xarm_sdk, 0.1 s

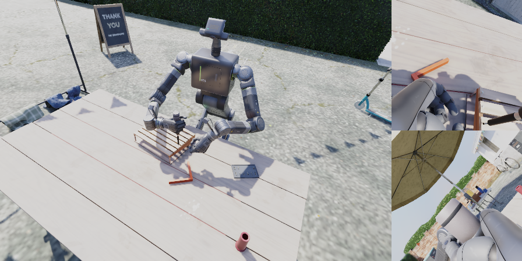R 485 41 268, -72 68 11, 69 70 18, 0, tips 36 63 103, 20 35 72, 5 35 73, -9 29 69, -21 28 68. L 530 84 124, -17 -79 -60, -92 -10 38, 4, tips 17 -33 106, 18 -62 108, 6 -44 74, -10 -40 66, -21 -39 59. Base. Camera 1292 431 948, -70 -29 -65, -42 90 5
right.set_servo_cartesian([485.1, 40.7, 268.0, 57.4, -77.8, -101.2])
right.set_gripper_position(0)
right.move_thumb(36.1, 63.2, 103.2)
right.move_index(19.6, 34.7, 72.3)
right.move_middle(5.4, 35.1, 73.5)
right.move_ring(-8.9, 28.5, 68.7)
right.move_little(-20.5, 27.7, 67.8)
left.set_servo_cartesian([529.8, 83.7, 123.9, 147.4, -45.0, -59.7])
left.set_gripper_position(40)
left.move_thumb(17.3, -33.3, 105.9)
left.move_index(18.0, -61.8, 108.3)
left.move_middle(6.5, -43.8, 73.8)
left.move_ring(-10.0, -39.9, 66.0)
left.move_little(-21.0, -38.8, 59.3)
base.move(0.0, 0.0, 0.0)

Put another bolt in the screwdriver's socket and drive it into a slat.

right.set_servo_cartesian([486.3, 41.3, 265.6, 59.4, -78.0, -103.3])
right.move_thumb(33.8, 73.9, 96.7)
right.move_index(21.3, 44.7, 55.4)
right.move_middle(5.7, 40.2, 50.5)
right.move_ring(-10.2, 41.7, 49.9)
right.move_little(-21.9, 39.2, 48.2)
left.set_servo_cartesian([529.8, 83.8, 124.0, 147.4, -45.0, -59.7])
left.set_gripper_position(37)
left.move_index(17.7, -61.8, 108.2)
left.move_middle(6.5, -43.8, 73.2)
left.move_ring(-10.1, -40.7, 65.8)
left.move_little(-21.2, -38.9, 58.9)
